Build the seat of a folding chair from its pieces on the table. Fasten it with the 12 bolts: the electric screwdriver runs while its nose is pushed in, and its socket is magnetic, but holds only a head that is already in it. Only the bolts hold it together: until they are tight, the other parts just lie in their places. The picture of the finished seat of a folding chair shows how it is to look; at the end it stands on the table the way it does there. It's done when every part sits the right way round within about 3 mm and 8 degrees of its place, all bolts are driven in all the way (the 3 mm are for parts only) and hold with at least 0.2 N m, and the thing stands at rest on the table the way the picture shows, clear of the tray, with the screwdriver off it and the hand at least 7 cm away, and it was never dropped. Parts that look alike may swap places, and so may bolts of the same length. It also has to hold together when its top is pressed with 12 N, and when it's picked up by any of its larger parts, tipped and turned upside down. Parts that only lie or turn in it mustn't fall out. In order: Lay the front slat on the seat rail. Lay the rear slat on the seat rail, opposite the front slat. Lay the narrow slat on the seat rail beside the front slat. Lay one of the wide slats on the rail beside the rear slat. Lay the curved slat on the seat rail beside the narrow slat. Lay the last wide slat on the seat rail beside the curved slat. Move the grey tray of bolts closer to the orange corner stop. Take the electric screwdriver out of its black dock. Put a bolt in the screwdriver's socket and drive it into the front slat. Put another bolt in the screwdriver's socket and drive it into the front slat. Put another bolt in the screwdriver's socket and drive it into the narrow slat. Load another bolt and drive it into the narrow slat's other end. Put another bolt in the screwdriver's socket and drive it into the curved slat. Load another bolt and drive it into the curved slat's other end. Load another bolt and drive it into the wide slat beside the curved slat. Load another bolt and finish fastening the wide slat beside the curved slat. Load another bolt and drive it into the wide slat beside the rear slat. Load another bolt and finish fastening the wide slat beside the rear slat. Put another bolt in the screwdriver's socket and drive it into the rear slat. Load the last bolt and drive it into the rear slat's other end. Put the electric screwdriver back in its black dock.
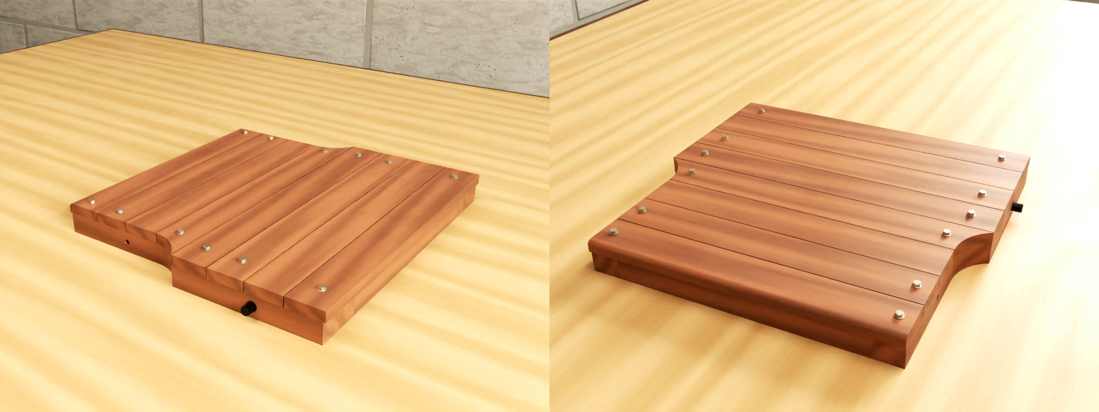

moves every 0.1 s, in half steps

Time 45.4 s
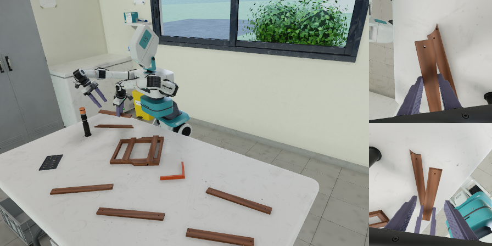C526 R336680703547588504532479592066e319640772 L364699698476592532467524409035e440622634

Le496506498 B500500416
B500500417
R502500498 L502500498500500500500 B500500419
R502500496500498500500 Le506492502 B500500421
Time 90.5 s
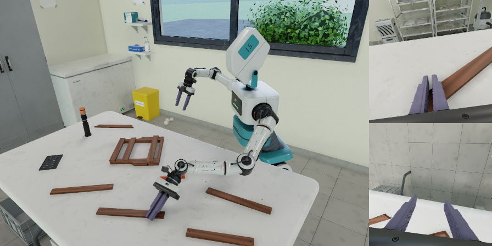C526 R480690692466594495570522432066e549645751 L449719457447550432421499561009e560688505

L508508546
L509508553
L513508555
L513506555
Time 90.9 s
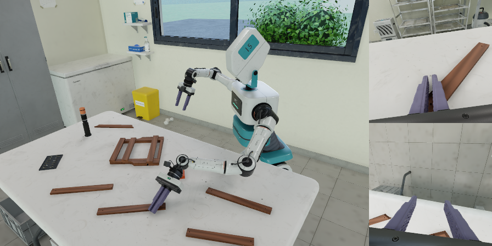C526 R480690692466594495570522432066e549645751 L451719468447550432421499561009e561690505

L511502551
L508492542
L505474528
L501452516
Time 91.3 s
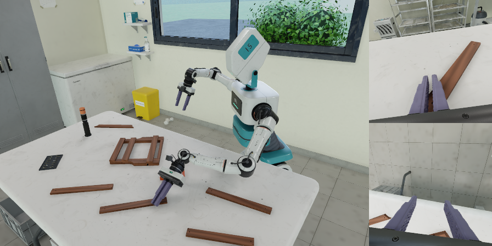C526 R480690692466594495570522432066e549645751 L452717476447551432421499561009e561691506

L502436508
L502436504
L500450504
L498468502
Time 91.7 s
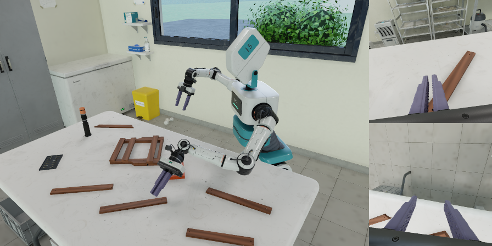C526 R480690692466594495570522432066e549645751 L453704478447551432421499561009e559687505

hold
hold
hold
hold
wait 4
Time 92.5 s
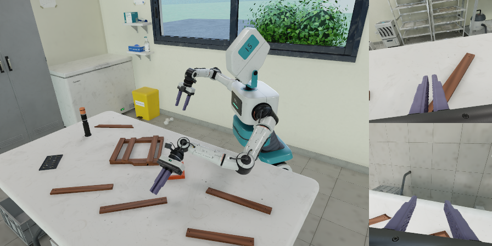C526 R480690692466594495570522432066e549645751 L452703478447551432421499561009e559686505

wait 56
L502498502
L506494506502502498500
L511492511504504496500
L523486523506506492500
